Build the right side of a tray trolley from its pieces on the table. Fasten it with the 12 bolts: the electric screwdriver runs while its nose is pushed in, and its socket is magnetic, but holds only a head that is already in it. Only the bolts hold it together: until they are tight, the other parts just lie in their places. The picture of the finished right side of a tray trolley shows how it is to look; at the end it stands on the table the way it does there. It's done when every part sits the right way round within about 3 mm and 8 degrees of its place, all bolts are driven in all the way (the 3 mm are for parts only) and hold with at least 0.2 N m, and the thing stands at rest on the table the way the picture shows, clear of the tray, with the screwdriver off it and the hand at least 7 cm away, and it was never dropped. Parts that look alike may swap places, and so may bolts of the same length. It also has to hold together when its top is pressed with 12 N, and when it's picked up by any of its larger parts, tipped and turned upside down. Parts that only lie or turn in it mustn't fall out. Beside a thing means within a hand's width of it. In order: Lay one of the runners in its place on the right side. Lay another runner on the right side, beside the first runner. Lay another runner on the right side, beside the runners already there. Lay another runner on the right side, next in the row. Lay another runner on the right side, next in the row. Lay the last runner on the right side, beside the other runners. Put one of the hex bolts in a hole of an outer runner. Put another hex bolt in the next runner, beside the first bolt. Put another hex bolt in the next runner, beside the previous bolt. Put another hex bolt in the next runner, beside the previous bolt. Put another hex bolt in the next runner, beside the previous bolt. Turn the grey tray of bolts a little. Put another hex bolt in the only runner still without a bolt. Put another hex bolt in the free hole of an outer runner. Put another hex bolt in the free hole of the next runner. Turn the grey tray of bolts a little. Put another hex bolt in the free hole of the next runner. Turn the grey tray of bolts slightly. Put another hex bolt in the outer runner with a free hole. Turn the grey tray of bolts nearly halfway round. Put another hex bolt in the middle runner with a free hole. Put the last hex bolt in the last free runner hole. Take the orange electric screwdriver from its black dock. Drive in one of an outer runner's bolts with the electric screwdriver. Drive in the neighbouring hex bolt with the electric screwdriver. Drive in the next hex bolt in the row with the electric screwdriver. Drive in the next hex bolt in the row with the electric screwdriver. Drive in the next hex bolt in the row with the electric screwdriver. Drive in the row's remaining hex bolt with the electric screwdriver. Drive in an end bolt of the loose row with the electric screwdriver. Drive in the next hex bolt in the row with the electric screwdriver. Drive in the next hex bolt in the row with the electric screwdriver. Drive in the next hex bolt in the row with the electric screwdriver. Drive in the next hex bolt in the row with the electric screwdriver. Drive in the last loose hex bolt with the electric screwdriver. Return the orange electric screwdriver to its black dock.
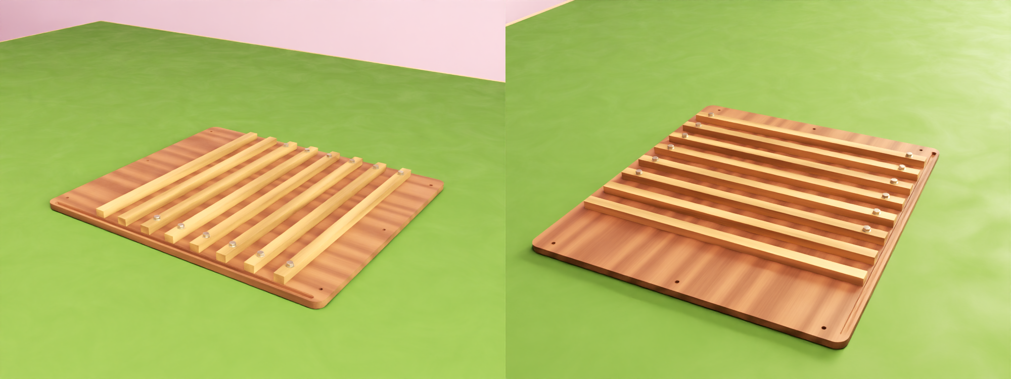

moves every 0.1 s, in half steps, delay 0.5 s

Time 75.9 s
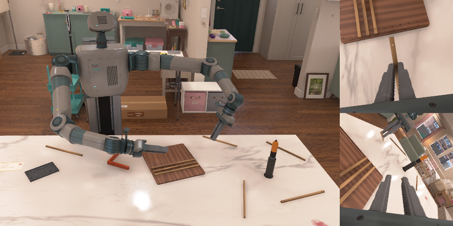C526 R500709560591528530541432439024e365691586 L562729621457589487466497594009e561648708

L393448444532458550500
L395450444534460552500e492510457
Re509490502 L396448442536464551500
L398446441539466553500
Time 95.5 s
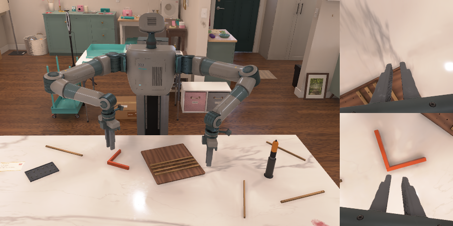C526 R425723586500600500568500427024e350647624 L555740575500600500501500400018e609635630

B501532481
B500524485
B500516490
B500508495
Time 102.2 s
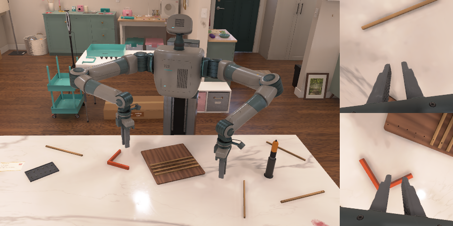C526 R443724591500600500554500416024e376647642 L568738549506600500455502411025e625634598

L487502425510574479500
L489508427512574481500
L490512430514572480500
L490514439512564483500
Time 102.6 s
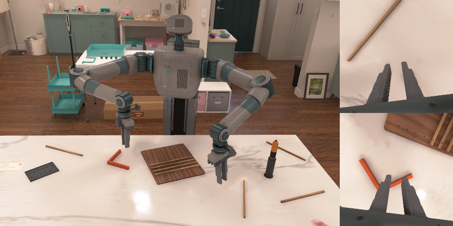C526 R443724591500600500554500416024e376647642 L566737536516599498420511441025e613634592

L490514449509554486500
L496512464508540488500
L499508476505526493500
L499506488503514495500
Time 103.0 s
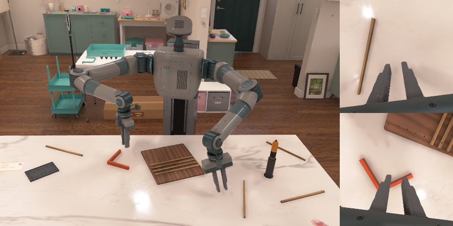C526 R443724591500600500554500416024e376647642 L564737521526596496404525484025e598638587

L499502496500506498500
L500498500
hold
hold
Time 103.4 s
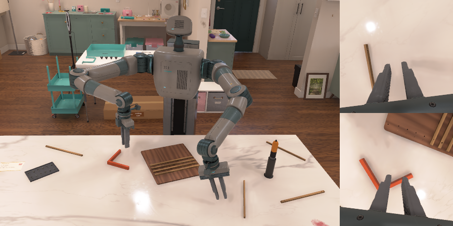C526 R443724591500600500554500416024e376647642 L562740512533594494407533517025e585644584

hold
hold
hold
hold
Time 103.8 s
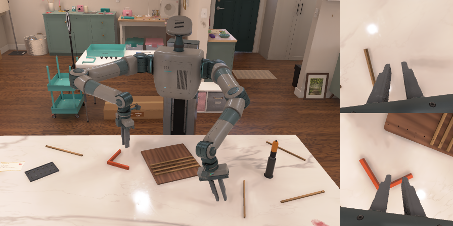C526 R443724591500600500554500416024e376647642 L562741511534594493409534521025e582646584

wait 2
L501498504
L512502508501500504500
L526504515502500508500
L551508527504498516500
L572510539505498523500
L592512545505498530500
L599514547507500531500
L597516548507498531500
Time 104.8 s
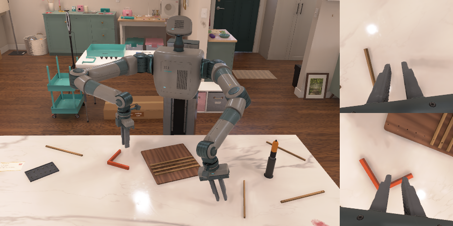C526 R443724591500600500554500416024e376647642 L563741511533594493408533521025e583646584

L586516546507498529500
L565518534505498523500
L542522523504500516500
L520528514
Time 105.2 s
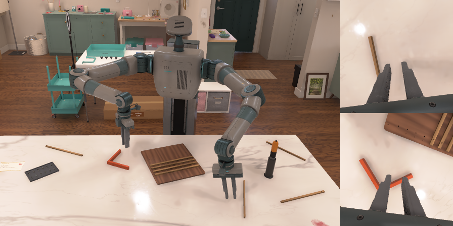C526 R443724591500600500554500416024e376647642 L576743518519598495404519521025e602644587

L508530506
L501524504
L498516502
L498506502
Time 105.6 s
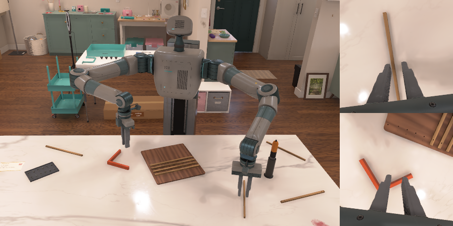C526 R443723591500600500554500416024e376647642 L591747525502600499402502520025e623647597

hold
hold
L498502502500500500475
hold
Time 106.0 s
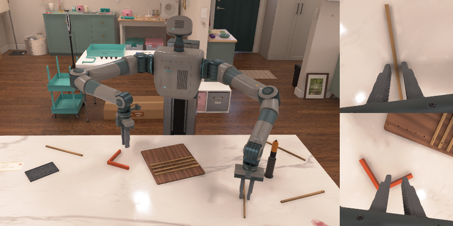C526 R443724591500600500554500416024e376648642 L593753526500600500402500521025e626650598

hold
hold
hold
hold
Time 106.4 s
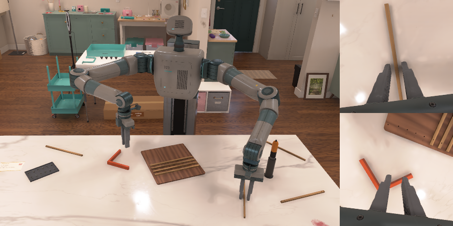C526 R443724591500600500554500416024e376647642 L593753526500600500402500521025e625651598

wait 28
R502498502500502500505 L500500502
R508492498500506498500 L500492502
R517482492499514494500 L499482504
R532470487499526488497 L494466508500500502500
R547458481498538484500 L485452514501500504500
R562450476501552479500 L469440526502500510500e514468509
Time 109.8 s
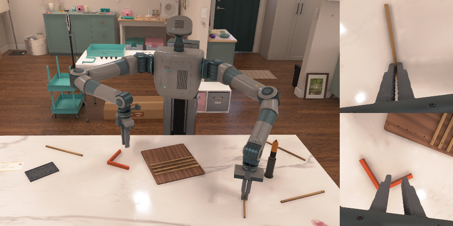C526 R443724591500600500554500416024e376648642 L592753526500600500402500521006e625651598

R573442469502560475500 L454432539503500514500
R582440465504566470500 L436426552504500520500
R584442464505568470500 L422426563508500525500
R584444464509568469500 L413422569509500529500
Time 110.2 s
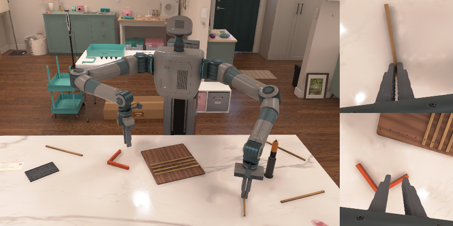C526 R447720589504600500544498410026e376647641 L592749526499600500402500521006e626649598

R585446466511566469500 L409424576509500529500
R585454468515564468500 L407424577507500529500
R585460468517564465500 L405424577507500529500e520484518
R583464469519564465500e526512478 L404424575509502531500
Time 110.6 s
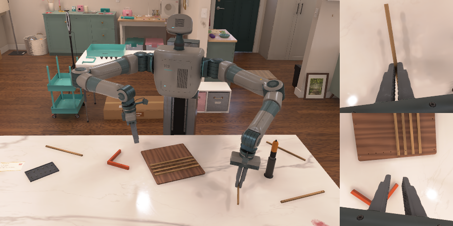C526 R461710583519598497507496400026e380644638 L583738533490600501403490520006e631643601

R583468469523562466500 L406424575509502531500
R583468467525560466500 L408424572509500531500
R583476467527558465500 L412428571507500529500
R580482463531558464500 L420436563506500525500
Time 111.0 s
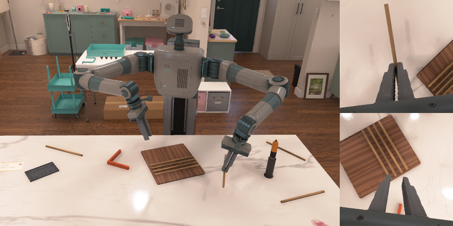C526 R476701577536593494466507406026e385645634 L566724546473596505406473520006e638639606

R580486463533556464500 L432446554505500521500
R580490465535554463500 L450460540504500518500
R581492467536552461500 L467472528503502512500
R581496467538550461500 L481484515
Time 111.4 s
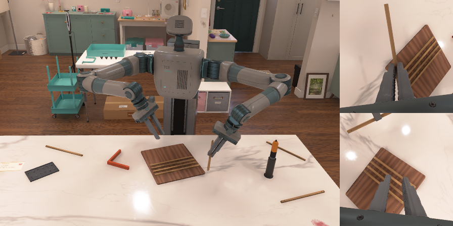C526 R492696571551585490436530429026e390646630 L550711559456589509412455518006e641637609

R576498466539546462500
R569500470536540467500e539534481
R556502475531532473500 Le495496497
R540502485522524479500
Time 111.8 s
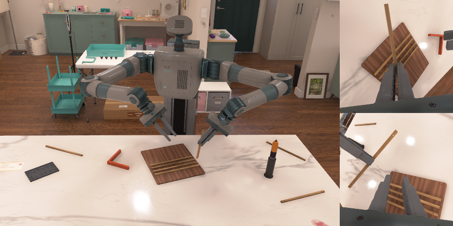C526 R507694564565575487427557463026e396651625 L538702568445583511419444517006e643637611

R525500492515516486500
R512498497
hold
hold
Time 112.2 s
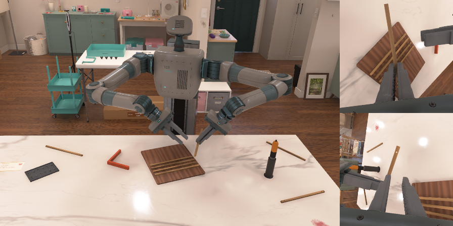C526 R521694558576563484437577499026e403658622 L537701569444582512420443517006e643637611

R498498502500500498500
hold
hold
R498498502
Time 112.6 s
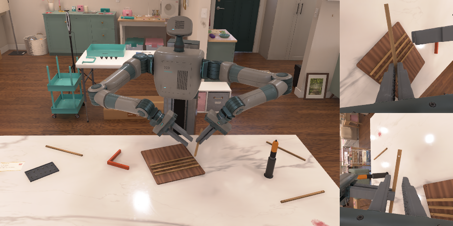C526 R525694556580558483443581512026e406661621 L537701569444582512420443517006e643636611

hold
hold
hold
R501500504
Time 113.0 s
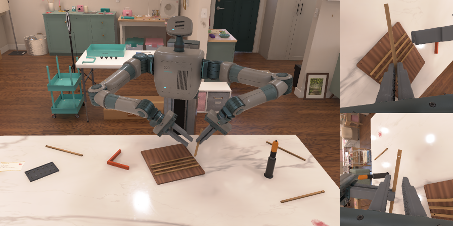C526 R526694556580557483444582513026e406662621 L537701569444582512420443517006e643636611

R507504503
R515510501
R526516496
R532520495
R534522494
R526518496498502500500
R518510498
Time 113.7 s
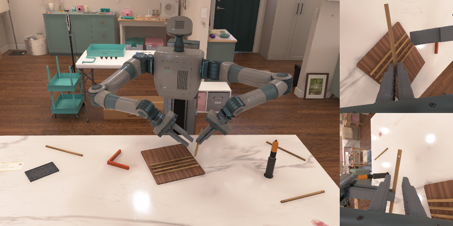C526 R526695556580557483444582512026e406662621 L537701569444582512420443517006e643636611

R510504500
hold
hold
R499498504500500500474
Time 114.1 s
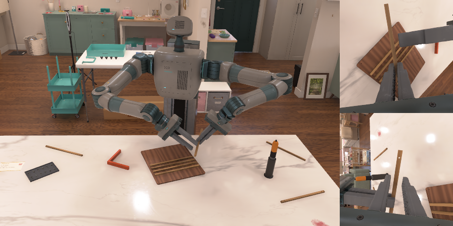C526 R532699554580558483444582513026e411664619 L537701569444582512420443517006e643636611

R499498504
hold
R498498502
hold
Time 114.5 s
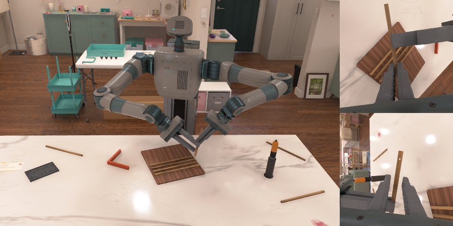C526 R534700554580558482444582512026e413665618 L537701569444582512420443517006e643636611

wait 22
L499498504500500500518
hold
hold
hold
hold
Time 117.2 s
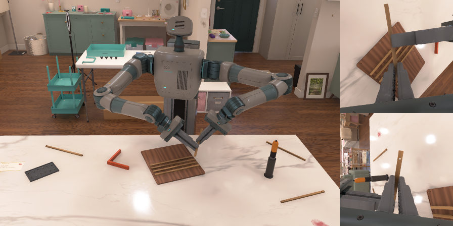C526 R534700554580558482444582513009e413665618 L537701569444582512420443517006e643636611

L502494502
L506490499
L513484503500500502500
L519480510501500504500
L527482527502500510500
L531486546504500518500
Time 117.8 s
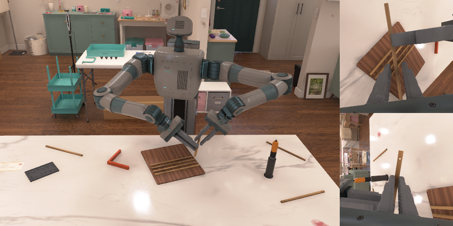C526 R534700554580558482444582512009e413665618 L537701569444582512420443517024e643636611

R499498504499500496500 L537498572506500525500
R501498504498500492500 L537514592508500533500
R500498502496500480500 L535526607508500537500
R500496502493500469500 L534534615509500541500
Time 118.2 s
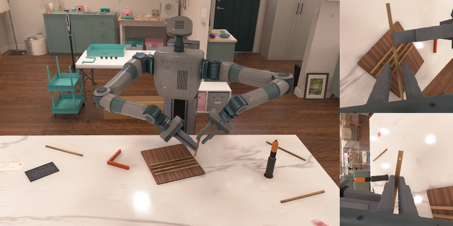C526 R534700554580558482444582512009e413665618 L540699570443581513421441517024e645636613

R498498500491500461500 L528536613509500539500
R498498500490500457500 L519538602508500537500
R498498500491500461500 L501538586507500529500
R496498501493500469500 L483538570507502523500e508514519
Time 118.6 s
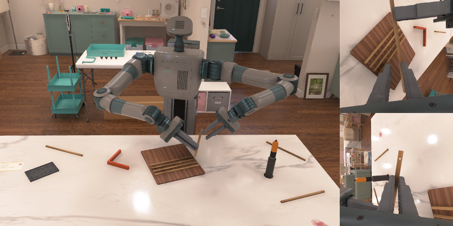C526 R534701554581555482446583512009e413666618 L546700583430570515432428515024e656642625

R496496501496500480500 L459538552505502515500
L439536537
L430534526
L433530521
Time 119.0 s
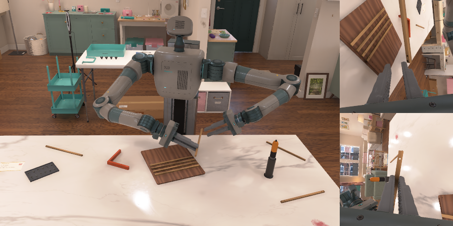C526 R535701554592534480467594507009e410682624 L551707602415550518451413510024e668650644

L446524516
L462516513
L477508507
hold
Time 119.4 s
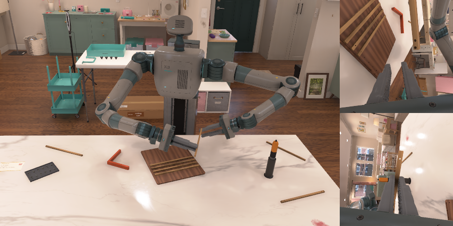C526 R534700554595523479478597505009e412693629 L543714611411542520459409508024e668653645

L497500503
hold
hold
hold
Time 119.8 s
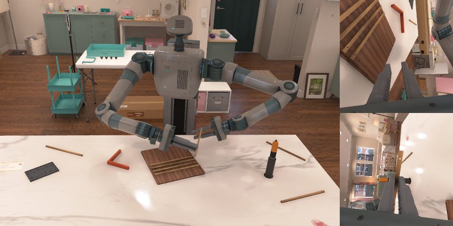C526 R534700554595523479478597505009e412693629 L534718613411542520459409508024e664657637

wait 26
L502496502
L512492499
L528484496
L547474491
L566468491498502498500
L586464491493506495500
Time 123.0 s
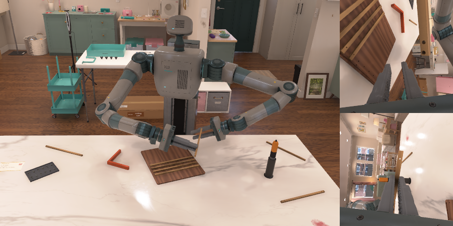C526 R534700554595523479478597505009e412693629 L533718613411542520459409508024e663657636

R497500505 L597468494486512493500
R492506510505502505500 L602478499477522489500
R484514518513504511500 L603494509469532482500
R472526529521508522500 L600508516460542478500
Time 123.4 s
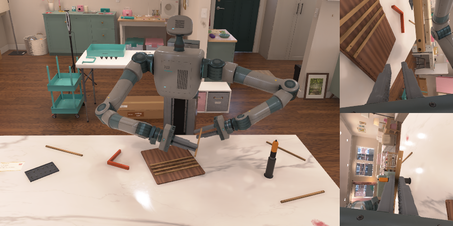C526 R534700554595523479478597505009e412693629 L540716612411542519459409508024e666656640

R460536542531510530500 L599520523455550475500
R447548555539514538500 L598528527455556473500
R437556566547518545500 L601532528457560473500
R429560567548524551500 L603534530461562474500
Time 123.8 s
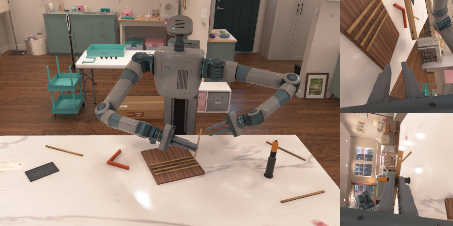C526 R534701555595525479476597507009e411693629 L557711611416549522455413521024e671651652

R425562568549528552500 L605534529464564475500
R426562570547530555500 L605536529468568475500
R426560570545534555500 L607538527472570476500
R424558571540538557500 L604538526476572477500
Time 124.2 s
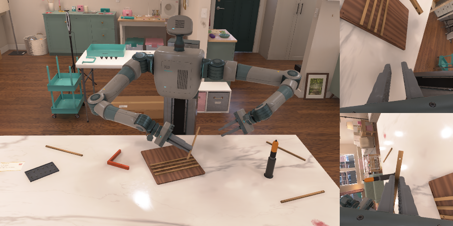C526 R526709562586546479460587528009e402679628 L576715615432567530456431557024e674649658

R423556569535540556500 L604538524481574478500
R423552569531540556500e547438473 L604540524484576477500
R425550568529540555500 L604540524489576478500
R432546563524538552500 L605542521493576477500
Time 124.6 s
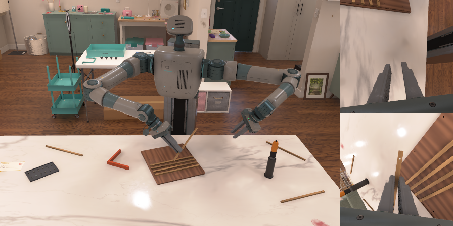C526 R514720574563576484444558559009e397658625 L595721620457583535476452584024e675647662

R443544554518532545500 L605542521499576478500
R456542543514524534500 L604544524503574477500
R470538531509518523500 L598542523505570478500
R484534520505510513500 L584538520508562480500
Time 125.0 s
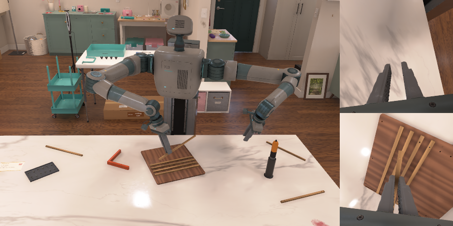C526 R500730586530595491448524582009e402645622 L614728624486592538512464593024e675647664

R492526510 L567532516508552482500
R499518504 L545524510507538486500
R500510502 L528514506504524491500
L513506505501512496500
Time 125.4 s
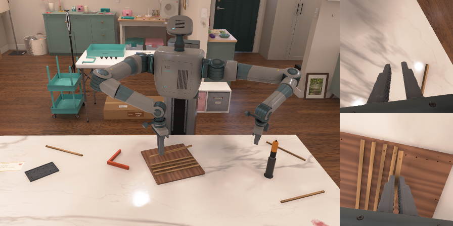C526 R490739595504600498461503592009e410640618 L633736628515592537547461579024e676647665

R498500502
L498498502
hold
hold
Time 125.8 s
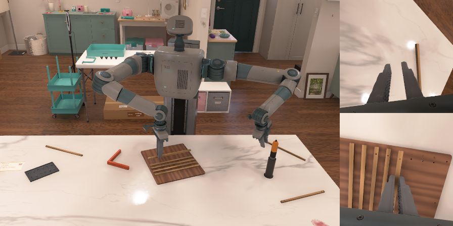C526 R489743596499600500464500593009e413642617 L645742630534588534564452560024e675648664

hold
hold
hold
hold
hold
